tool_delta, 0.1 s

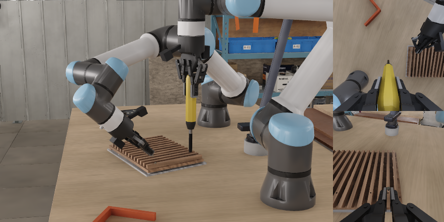R -66 461 1432, 63 69 36, 50 -1 -86, 6. L 68 240 1314, 0 100 0, -51 0 86, 29. Camera 539, 0 23 97, 100 0 0

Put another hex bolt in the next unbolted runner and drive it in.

R499500501500500500501 L500500499500500500490
